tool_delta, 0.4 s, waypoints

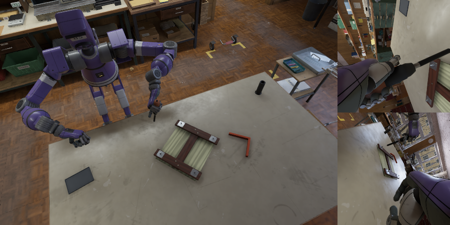R -515 944 512, 27 87 -42, 96 -19 20, 5, tips 17 33 106, 18 62 107, 7 44 75, -10 40 66. L -77 854 649, 64 53 -56, 68 -5 73, 0, tips 65 -96 79, 21 -30 71, 5 -26 63, -11 -25 56. Base. Camera 1119, -4 79 61, 100 5 0

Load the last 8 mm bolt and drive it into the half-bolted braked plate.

R499494500519510529501t500500500i500500500m500500500r500500499 L508596522479487492500t499499501i500500498m500497497r500497496 B500500500
